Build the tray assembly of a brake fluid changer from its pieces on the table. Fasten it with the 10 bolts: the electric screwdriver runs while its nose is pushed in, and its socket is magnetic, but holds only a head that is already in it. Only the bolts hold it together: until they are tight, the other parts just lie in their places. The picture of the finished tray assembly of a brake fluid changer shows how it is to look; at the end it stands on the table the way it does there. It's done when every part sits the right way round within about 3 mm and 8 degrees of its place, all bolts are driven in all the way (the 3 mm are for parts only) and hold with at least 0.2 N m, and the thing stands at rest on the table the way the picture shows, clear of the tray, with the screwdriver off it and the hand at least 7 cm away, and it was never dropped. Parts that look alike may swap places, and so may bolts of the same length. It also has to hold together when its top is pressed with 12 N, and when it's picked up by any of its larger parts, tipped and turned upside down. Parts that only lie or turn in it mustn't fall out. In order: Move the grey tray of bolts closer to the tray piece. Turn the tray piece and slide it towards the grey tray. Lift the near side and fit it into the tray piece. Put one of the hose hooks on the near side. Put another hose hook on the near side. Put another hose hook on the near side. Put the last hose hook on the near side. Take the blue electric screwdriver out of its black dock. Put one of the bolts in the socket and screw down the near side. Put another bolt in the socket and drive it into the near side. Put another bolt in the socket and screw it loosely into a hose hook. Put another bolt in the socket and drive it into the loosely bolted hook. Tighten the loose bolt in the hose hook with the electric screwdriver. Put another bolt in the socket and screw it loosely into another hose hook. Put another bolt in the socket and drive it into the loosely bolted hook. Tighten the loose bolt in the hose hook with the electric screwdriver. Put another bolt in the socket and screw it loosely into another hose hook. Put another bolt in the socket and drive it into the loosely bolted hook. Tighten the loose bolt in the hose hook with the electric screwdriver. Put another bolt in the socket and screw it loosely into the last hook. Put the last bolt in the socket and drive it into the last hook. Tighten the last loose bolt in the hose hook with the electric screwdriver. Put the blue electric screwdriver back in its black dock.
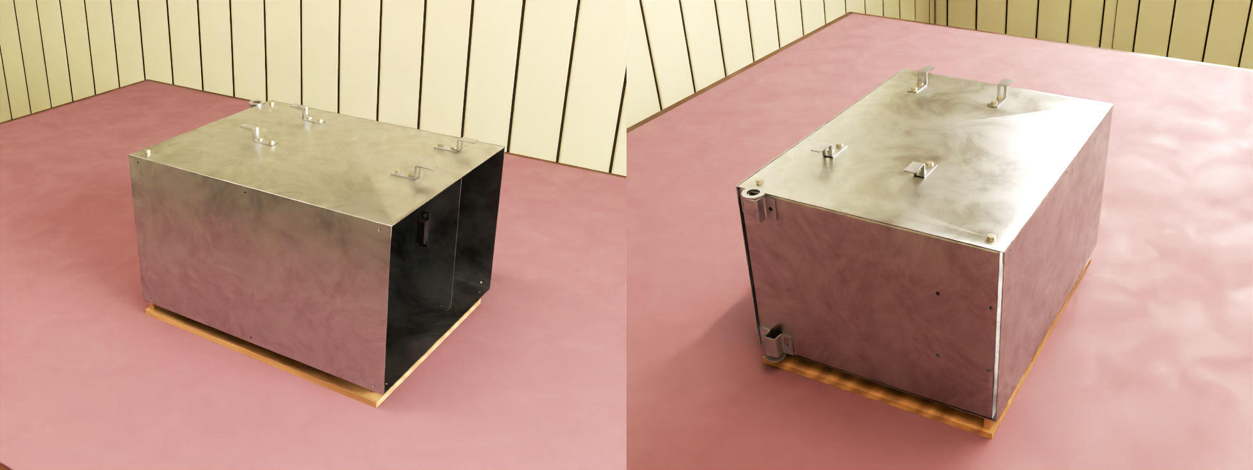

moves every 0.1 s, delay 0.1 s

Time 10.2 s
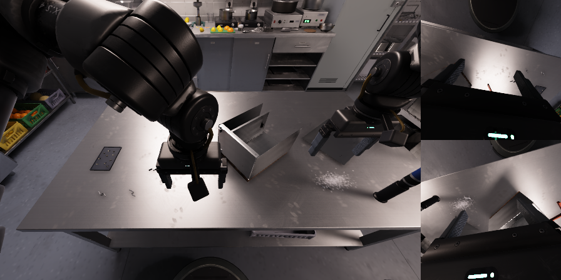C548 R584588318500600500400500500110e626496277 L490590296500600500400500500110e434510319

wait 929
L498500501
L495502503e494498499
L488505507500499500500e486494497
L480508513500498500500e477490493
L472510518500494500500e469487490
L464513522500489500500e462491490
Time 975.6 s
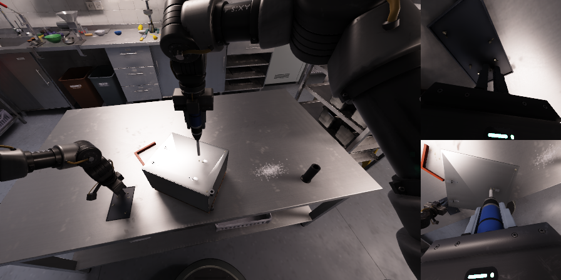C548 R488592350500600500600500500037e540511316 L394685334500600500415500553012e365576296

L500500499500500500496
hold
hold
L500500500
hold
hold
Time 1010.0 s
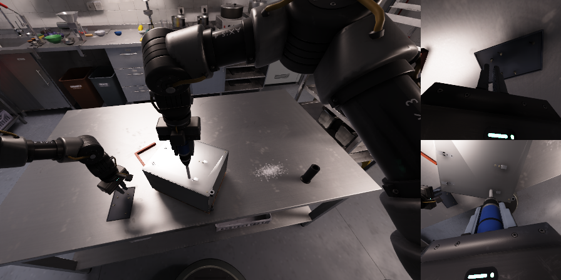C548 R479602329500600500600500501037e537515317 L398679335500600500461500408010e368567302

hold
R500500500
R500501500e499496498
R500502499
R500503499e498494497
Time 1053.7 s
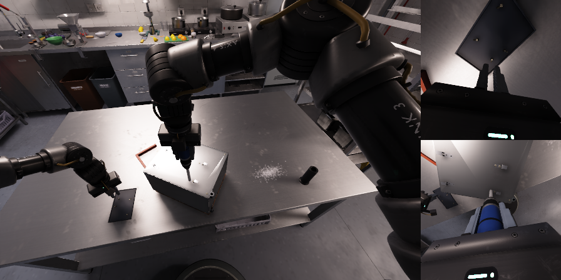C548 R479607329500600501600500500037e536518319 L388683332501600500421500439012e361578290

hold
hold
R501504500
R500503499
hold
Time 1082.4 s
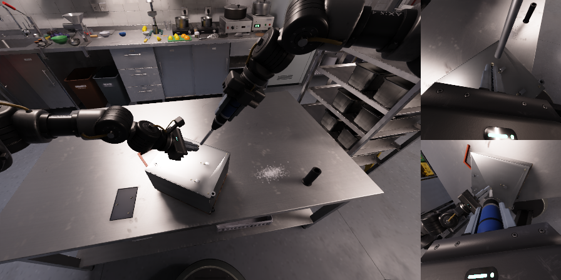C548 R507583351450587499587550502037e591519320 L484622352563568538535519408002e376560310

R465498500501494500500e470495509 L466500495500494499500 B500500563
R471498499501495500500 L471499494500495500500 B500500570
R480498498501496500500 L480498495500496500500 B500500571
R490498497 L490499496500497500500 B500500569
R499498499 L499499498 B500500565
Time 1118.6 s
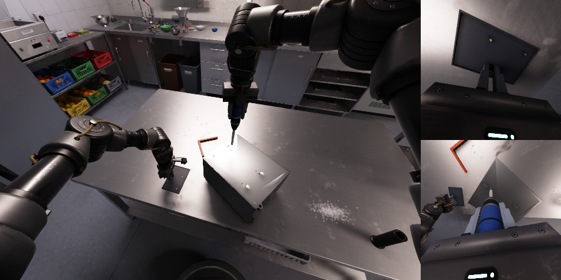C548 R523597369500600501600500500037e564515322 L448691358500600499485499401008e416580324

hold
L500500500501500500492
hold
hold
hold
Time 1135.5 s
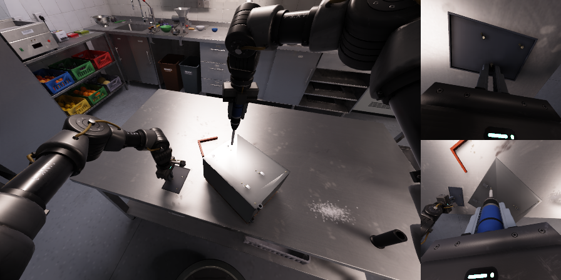C548 R523597369500600501600500500037e564515322 L447691357500600500472500404011e415579325

hold
hold
hold
L500500500500500500495
hold
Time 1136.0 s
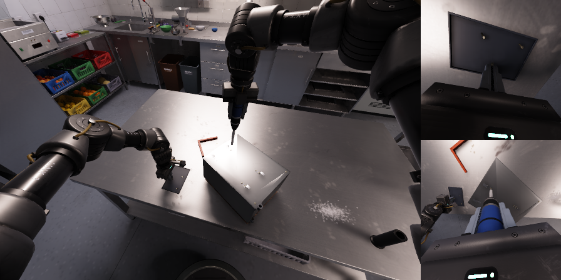C548 R523597369500600501600500500037e564515322 L447691357500600499472500404003e415579325

hold
hold
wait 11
R499497499 L501497499
R499495498500500501500 L502491499501499499500
R498491496500500502500 L505481499502498497500
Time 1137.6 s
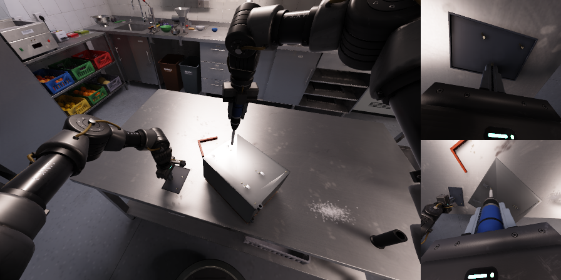C548 R523597369500600501600500500037e564515322 L447691357500600499472499404002e415579325

R498487494500500504500 L508472499502496495500
R496483491500500507500 L514462498503494492500
R495481489500500510500 L518456498505492489500
R494480486500500513500e534493494 L524452498507490484500
R492480484500500514500 L527453497507488481500
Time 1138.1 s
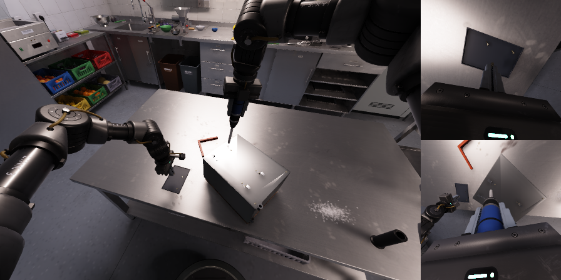C548 R521590365489599501599511500037e575512319 L453673357513599507482509402002e401567323

R490482482500500515500 L530454496507486479500
R489485481499500516500 L531455496506486477500
R488488482499500516500 L533455495506487476500
R486491484500500515500 L534455495505488476500e474501484
R486496485500500512500 L534455495504489478500
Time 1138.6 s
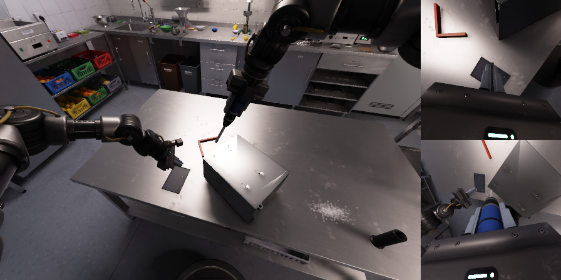C548 R515583356463593501593537500036e593516317 L469650355545586524511522403002e384565315

R488499487500500509500 L533456496503490480500
R490502490499500507500 L530460496502492483500
R492502493499500505500 L526464496501495487500
R494503497500499503500 L520472497501497492500
L514480498501498495500
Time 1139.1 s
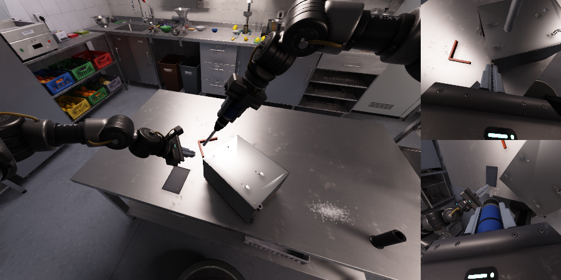C548 R510585351451587501587549500037e598522318 L484630353563569535531519407002e381566313

R499500499 L509488499
L505493499
L502496499
R500499499 L501498499
hold
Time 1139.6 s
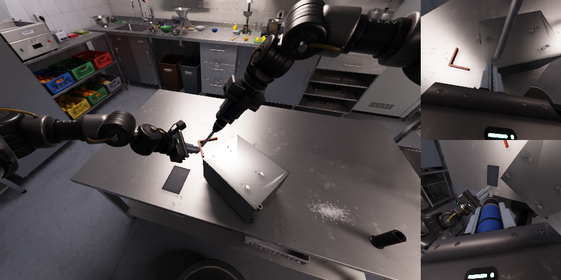C548 R510585351451587501587549500037e598522318 L487626352565567536533519407002e382564314

hold
R500499500
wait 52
R500500501
R499502502
R497504503
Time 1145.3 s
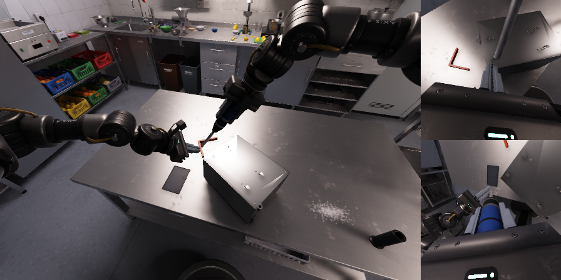C548 R510586352451587501587549500037e598522318 L487626352565567536533519407002e382564314

R496505502
R496505501
R497505500 L499499499
R497505500
R497505499 L500499499
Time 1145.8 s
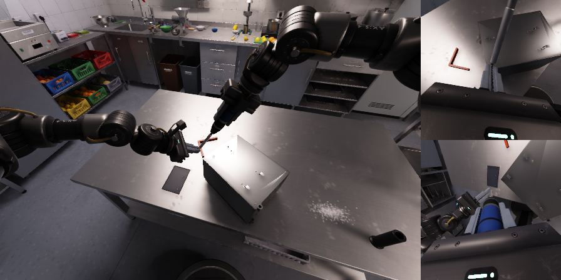C548 R508589353451587501587549501037e596524319 L487626352565567536533518407002e382564314

R497505499
R497505499
R497505499
hold
R498503500
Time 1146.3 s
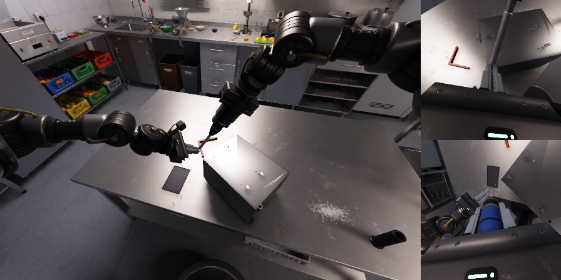C548 R507591353451587500587549501037e595526320 L486626352564568536533518407001e382564314

hold
hold
hold
hold
hold
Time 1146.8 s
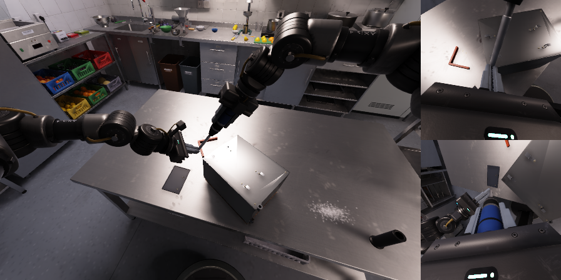C548 R506591353450587500587550501037e595526320 L486626352564568536533518407002e382564314

hold
hold
hold
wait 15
L502496499500501499515
L502496499500501499510
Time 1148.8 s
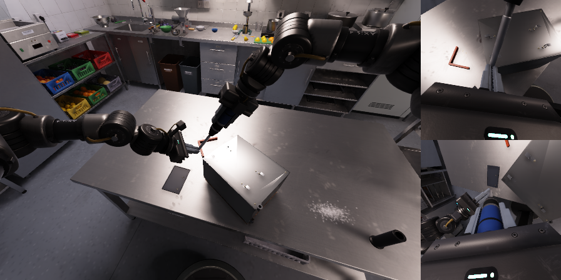C548 R506591353450587500587550501037e595526320 L486626352564568536533518407002e382564314

R500500499
hold
R501496499 L500500500
R502495500 L500500500
R502495500
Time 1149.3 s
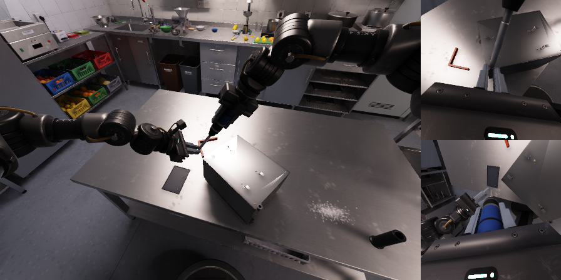C548 R507591353451587501587549501037e595526320 L487625352565567536532518407012e382564314

R502497500
hold
R501498499
hold
R502496499 L499502499
R504493500 L498505499
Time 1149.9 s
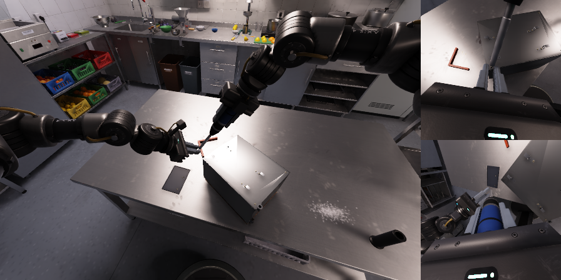C548 R507590353451587501587549500037e596525320 L487626352565567536532518407012e382564314

R508490504500500499500 L494512500498498499500
R512489509500500496500 L490519501495495499500e496508496
R514494516500500490500 L487525502488488498500
R515501522500500485500 L487527504481481496500
R515509525500500480500 L488528504476476495500
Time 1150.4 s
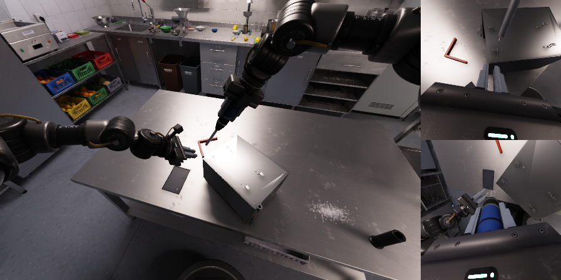C548 R513588359462592500592538500037e589519320 L482636353561571534547502412012e381569313

R514512525501501478500 L489524504474472495500
R512515522501500478500 L490522503473470496500
R511518518501500479500 L491519503474469496500
R509518513501500484500 L493518502474467496500
R506515509501500490500 L493518502475466497500e514503509
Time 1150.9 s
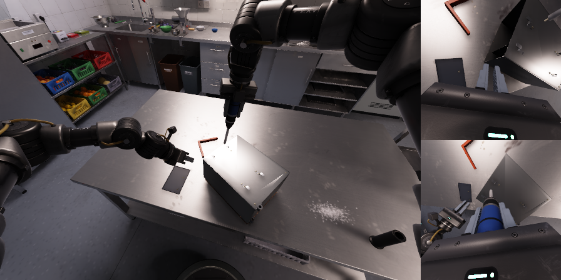C548 R519596369495600501600505500037e564516322 L478647355551581529582465454012e386574314

R505510505500500494500e483504499 L493517503476465498500
R503505502 L494517503476464499500
L494516503477463499500
R500500499 L494517502479463499500
L494516502481463500500
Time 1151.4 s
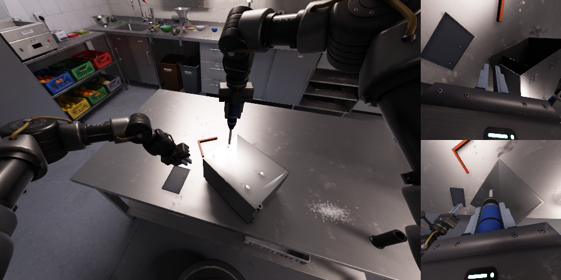C548 R520599371501600501600499500037e559516322 L474654357539590522588457520012e392574318

L494516502481462501500
L494517502482461502500
R500499499 L494516503484460502500
L493517502485460503500
L493517502486460504500
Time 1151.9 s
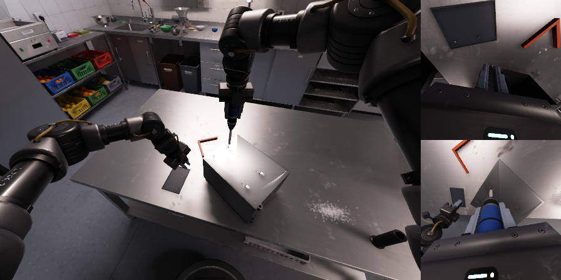C548 R520599371501600501600499500037e559516322 L471664358523596513547477585012e403581320

L493518502487460504500
L494518503489460505500
L493519503491460506500
L493521503492460506500e527508504
L493524502493463506500e527503504
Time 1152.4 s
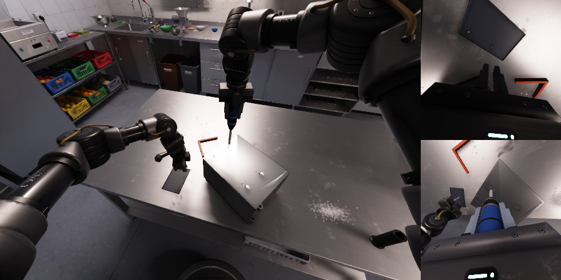C548 R520599370501600501600499500037e559516322 L467674360508600505481497598012e416587322

L494524503494467506500
L495521503496476505500
L497517501498485503500
L498512500500493502500
L499507500
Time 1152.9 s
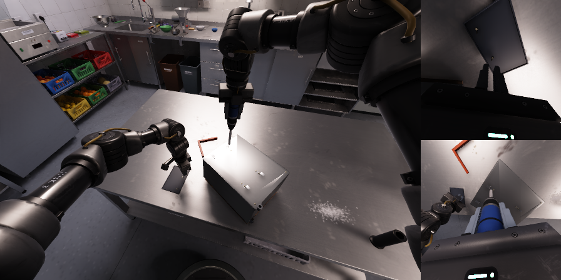C548 R520599370500600501600500500037e559517322 L465683361500600500446501584012e425590322

L500503501
hold
L500501500
hold
hold
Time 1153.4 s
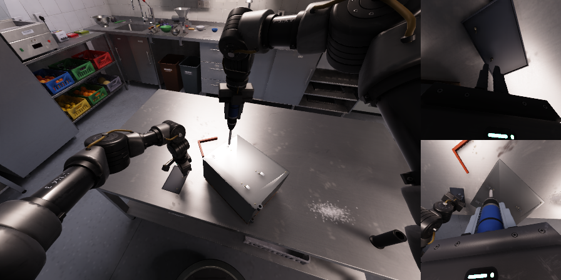C548 R520599370500600501600500500037e559517322 L465685361500600500446500584012e427591322

hold
hold
hold
hold
hold
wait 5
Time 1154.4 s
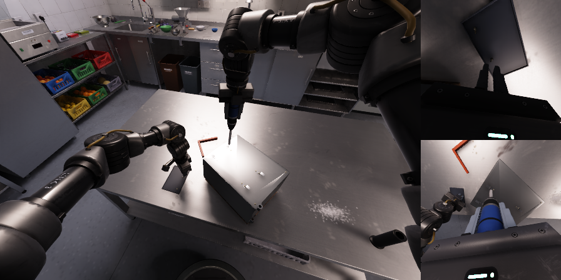C548 R520599371501600501600499500037e559517322 L465685361500600500446500584012e427591322

hold
hold
hold
hold
hold
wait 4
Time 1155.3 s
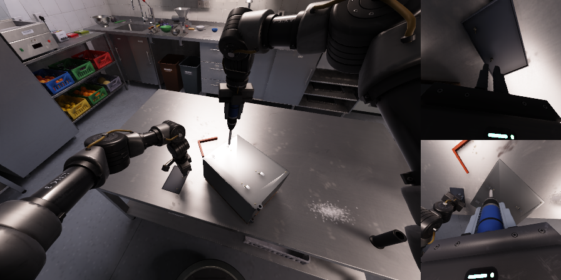C548 R520599371501600501600499500037e559517322 L465685361500600500446500584012e427591322

hold
hold
hold
hold
hold
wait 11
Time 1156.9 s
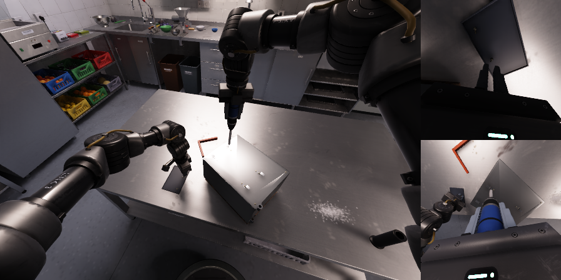C548 R520599371501600501600499500037e559517322 L465685361500600500446500584012e427591322

hold
hold
hold
hold
hold
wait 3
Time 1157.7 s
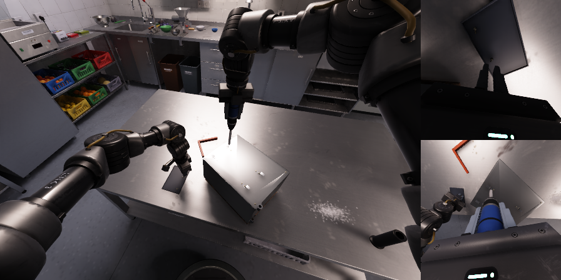C548 R520599371501600501600499500037e559517322 L465685361500600500446500584012e427591322

hold
hold
hold
hold
hold
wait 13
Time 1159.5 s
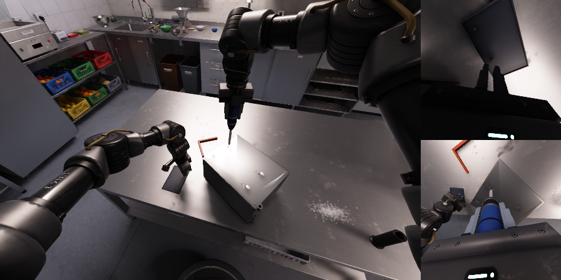C548 R520599371501600501600499500037e559517322 L465685361500600500446500584012e427591322

hold
hold
hold
hold
hold
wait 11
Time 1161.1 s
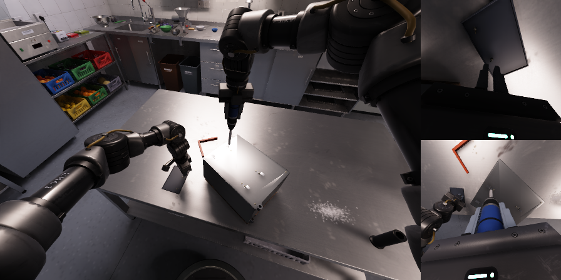C548 R520599371501600501600499500037e559517322 L465685361500600500446500584012e427591322

hold
hold
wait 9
R500499500
R500502500
R501506501
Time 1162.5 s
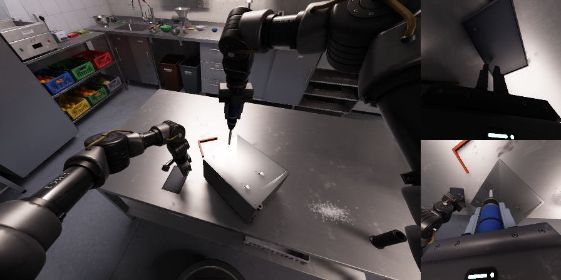C548 R520599371500600501600500500037e559517322 L465685361500600500446500584012e427591322

R501510501
R501511501
R500510501
R500507500
R499505499
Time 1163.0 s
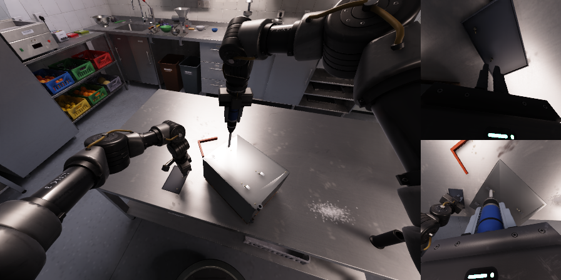C548 R521604371500600500600500500037e559520323 L465685361500600500446500584012e427591322

R500503499
R500502499
hold
hold
hold
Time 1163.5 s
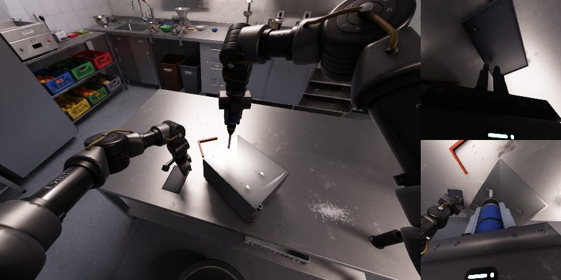C548 R520607371500600501600500500037e559521324 L465685361500600500446500584012e427591322

hold
hold
hold
hold
R500499500
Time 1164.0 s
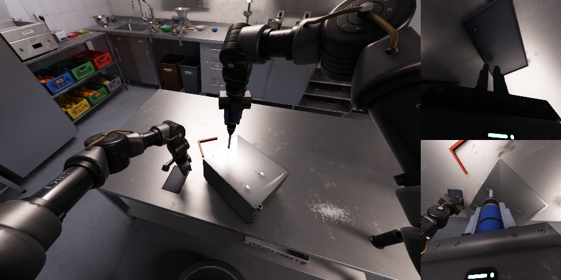C548 R520607371500600501600499500037e559521324 L465685361500600500446500584012e427591322

hold
hold
R501499499
hold
R501500500
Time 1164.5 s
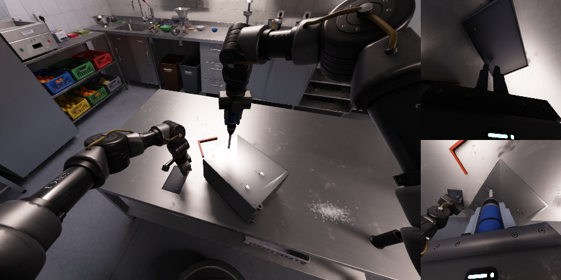C548 R521607371501600501600499500037e559522324 L465685361500600500446500584012e427591322

hold
R499499500
hold
R499499499
R499499498
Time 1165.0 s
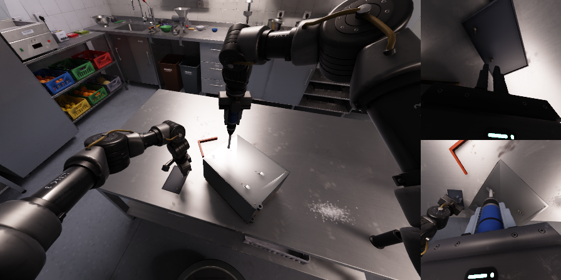C548 R521607372501600500600499500037e559522324 L465685361500600500446500584012e427591322

R500499498
R501500498
hold
R501499499
R501500500
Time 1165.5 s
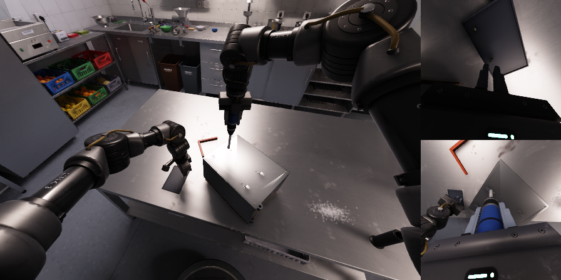C548 R521607371500600501600500500037e560522324 L465685361500600500446500584012e427591322

hold
R500500500
hold
hold
R500499499
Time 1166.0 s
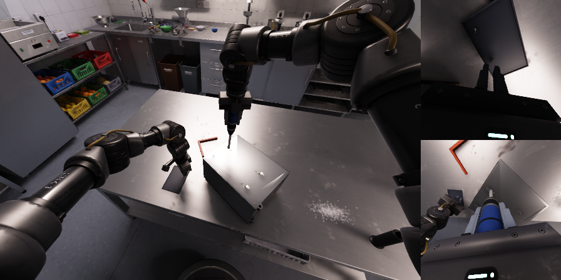C548 R521607372500600501600500500037e560522324 L465685361500600500446500584012e427591322

hold
hold
Re504515505
hold
R501501500
R500502500
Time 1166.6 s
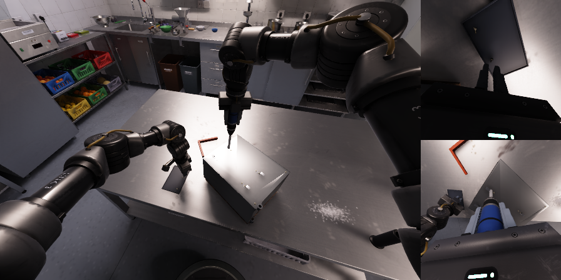C548 R521607371500600501600500500037e561526326 L465685361500600500446500584012e427591322

R500503499
R500503499
hold
R500503500
hold
